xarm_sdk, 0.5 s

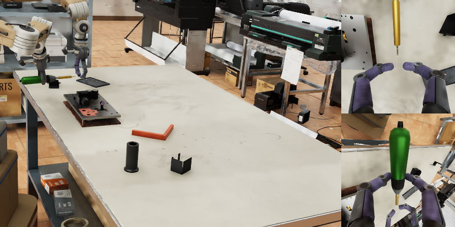R 290 110 855, -5 54 -84, -41 76 51, 27, tips 0 -22 145, 0 21 146. L 445 196 847, 0 0 -100, -48 88 0, 18, tips 0 18 130, 0 -17 130. Base. Camera 765 -1979 1457, 5 94 -33, 100 -2 8
right.set_servo_cartesian([290.3, 109.5, 855.2, 148.8, 10.5, -157.8])
right.set_gripper_position(181)
right.move_thumb(0.0, -22.0, 145.4)
right.move_index(0.0, 21.4, 146.0)
left.set_servo_cartesian([445.5, 196.2, 846.9, -179.9, -0.1, -151.3])
left.set_gripper_position(120)
left.move_thumb(0.0, 17.9, 130.1)
left.move_index(0.0, -16.5, 130.5)
base.move(0.0, 0.0, 0.0)

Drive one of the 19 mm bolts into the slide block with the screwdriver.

right.set_servo_cartesian([293.7, 74.4, 883.4, 143.0, 5.3, -175.0])
right.set_gripper_position(81)
right.move_thumb(0.0, 6.5, 131.7)
right.move_index(0.0, -17.1, 126.5)
left.set_servo_cartesian([453.5, 157.5, 868.9, -163.0, -7.1, -131.5])
left.set_gripper_position(316)
left.move_thumb(0.0, 31.6, 130.0)
left.move_index(0.0, -31.1, 130.4)
